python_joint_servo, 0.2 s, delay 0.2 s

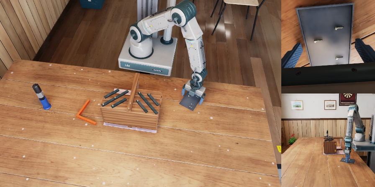R joints -55 42 5 118 -9 21 -92, 283 376 776, 0 0 -100, 35 94 0, 110. Torso joints 507. Base. Camera 1179 246 1937, -59 -13 -80, -22 98 0
arm.servo_j([-0.961, 0.734, 0.087, 2.057, -0.160, 0.360, -1.599])
arm.gripper.move(0.110)
torso.move(0.507)
base.move(0.000, 0.000, 0.000)

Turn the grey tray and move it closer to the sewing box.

arm.servo_j([-0.963, 0.741, 0.085, 2.057, -0.162, 0.352, -1.597])
